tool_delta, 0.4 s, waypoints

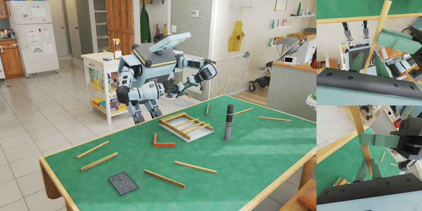R 210 612 1763, 70 43 57, 60 -78 -15, 15. L 199 581 1822, -69 61 40, -70 -42 -57, 36. Base. Camera 804, 0 37 93, 100 0 0

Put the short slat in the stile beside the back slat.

R499500495500500501485 L490495469501502500505
